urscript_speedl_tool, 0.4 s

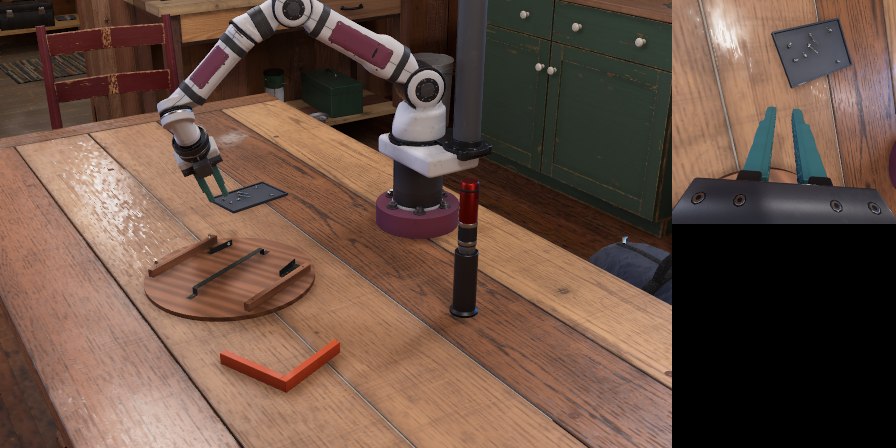R -255 676 1647, 18 85 49, 92 -32 22, 19. Camera 1509, -1 41 91, 100 2 0

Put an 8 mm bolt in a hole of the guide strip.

speedl(in_tool([0.142, 0.018, 0.099, -0.24, 0.82, 0.84]), a=5)
rq_move(196)
